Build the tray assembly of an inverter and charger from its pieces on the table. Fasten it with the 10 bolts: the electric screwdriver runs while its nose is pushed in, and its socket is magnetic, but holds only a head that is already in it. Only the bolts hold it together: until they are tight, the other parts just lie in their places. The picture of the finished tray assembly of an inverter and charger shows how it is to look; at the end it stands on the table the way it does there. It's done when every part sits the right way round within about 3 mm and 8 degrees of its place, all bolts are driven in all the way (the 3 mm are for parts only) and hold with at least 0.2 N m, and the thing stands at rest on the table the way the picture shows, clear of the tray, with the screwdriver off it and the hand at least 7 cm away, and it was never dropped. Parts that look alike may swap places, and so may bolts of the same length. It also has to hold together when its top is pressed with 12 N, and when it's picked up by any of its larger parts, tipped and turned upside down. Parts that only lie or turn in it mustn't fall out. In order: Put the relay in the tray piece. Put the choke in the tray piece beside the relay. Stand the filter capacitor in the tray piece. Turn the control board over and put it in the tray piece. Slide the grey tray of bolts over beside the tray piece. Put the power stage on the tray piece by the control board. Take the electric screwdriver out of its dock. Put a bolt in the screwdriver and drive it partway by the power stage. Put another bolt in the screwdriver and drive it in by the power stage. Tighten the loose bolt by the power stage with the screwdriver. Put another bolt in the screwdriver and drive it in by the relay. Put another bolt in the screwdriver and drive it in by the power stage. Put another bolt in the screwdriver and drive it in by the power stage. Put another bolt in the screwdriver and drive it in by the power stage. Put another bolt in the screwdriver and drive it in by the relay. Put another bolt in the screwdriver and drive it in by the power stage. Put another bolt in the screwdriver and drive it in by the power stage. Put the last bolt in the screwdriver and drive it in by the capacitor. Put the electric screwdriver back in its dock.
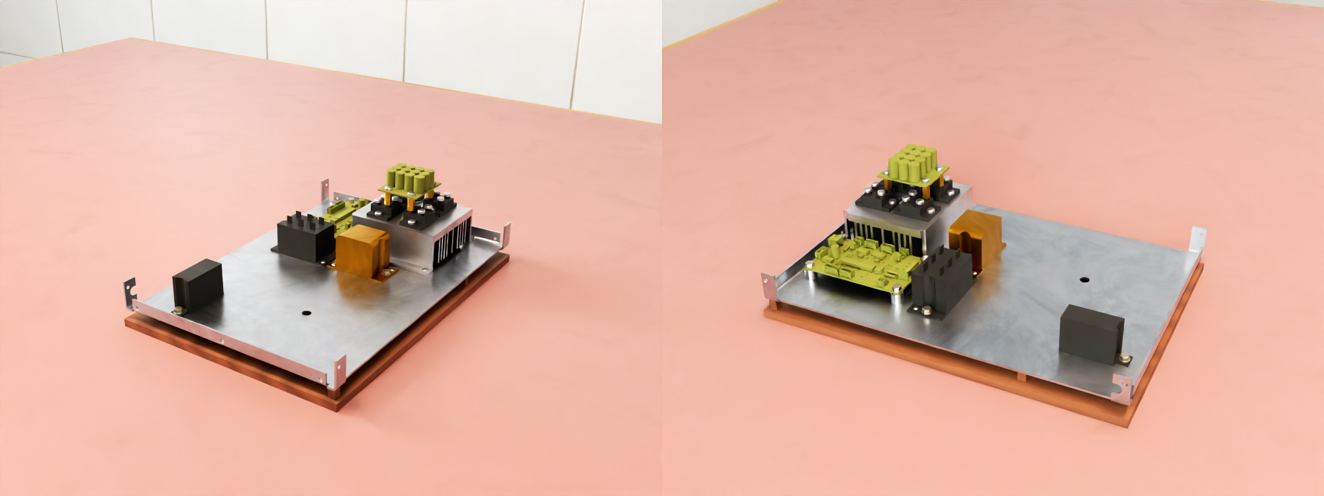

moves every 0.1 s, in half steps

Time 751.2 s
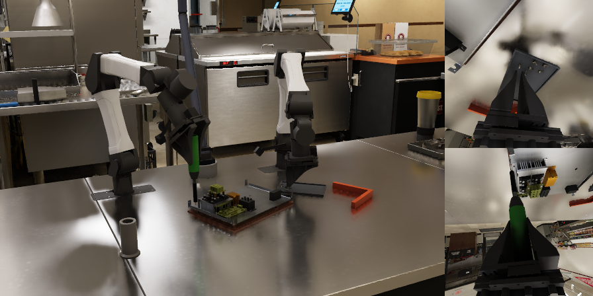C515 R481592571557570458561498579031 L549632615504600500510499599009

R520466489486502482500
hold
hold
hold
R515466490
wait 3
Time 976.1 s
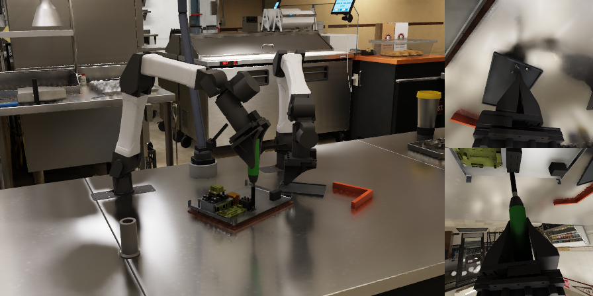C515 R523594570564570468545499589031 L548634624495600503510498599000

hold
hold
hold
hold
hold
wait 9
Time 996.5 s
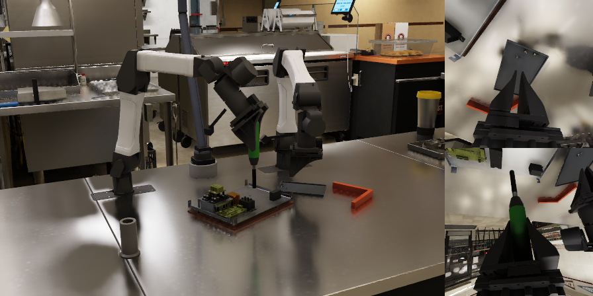C515 R525582584570567477532499595031 L551625619496600502516499599010

R478336633493460473500 L483498495491612504500
R467348630495460474500 L484500489488638505500
R457358627494460476500 L487500486486656505500
R449364619494460476500 L489502478484664504500
R449372604495464474500 L490504468482666504500
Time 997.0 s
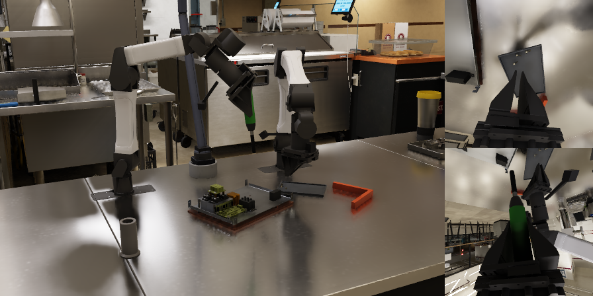C515 R522563607580560493510500600031 L548625620495600502576502565010

R453384581497470474500 L489510458482654504500
R461402558498478477500 L487516455484636504500
R469420537 L488530468488608505500
R479434525499488481500 L490542485495580505500
R483440518 L494546498499554504500
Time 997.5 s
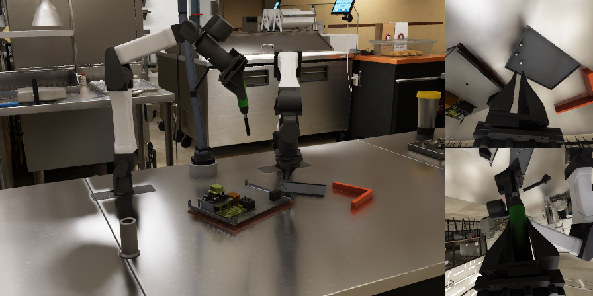C515 R517554617583556501498500600031 L546627616495600500600505498010

R485442517 L495548509
L498542514505520504500
L498532508
hold
hold
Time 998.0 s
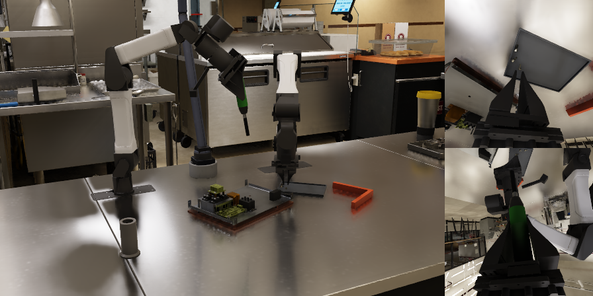C515 R517554618582557502497500600031 L547632618495600501599505486010

hold
hold
hold
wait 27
L495518505
L496522505
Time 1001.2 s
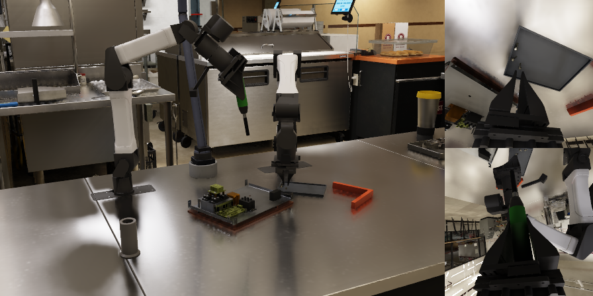C515 R517554618582557502497500600031 L547632617495600500599505486010

L496524505
L498524508
L496522507
L496520505
hold
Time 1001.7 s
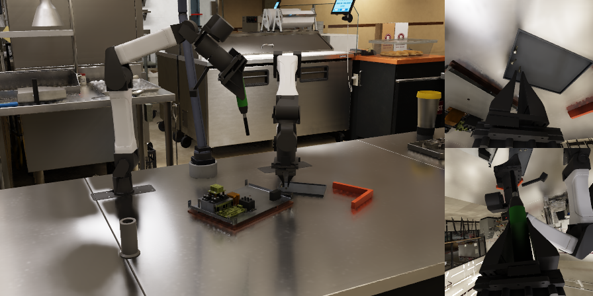C515 R517554618582556502497500600031 L547634618495600501599505486010

hold
L496516501
L496520501
L496522501
L496526501
L497528503
L496528505
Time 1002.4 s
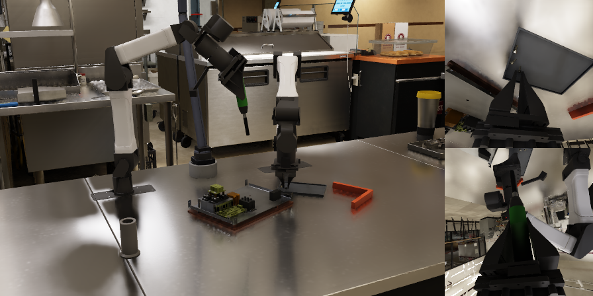C515 R517554618583556502497500600031 L547635617495600501599505485010

L496526507
hold
L495520505
hold
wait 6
L495520505503502503503
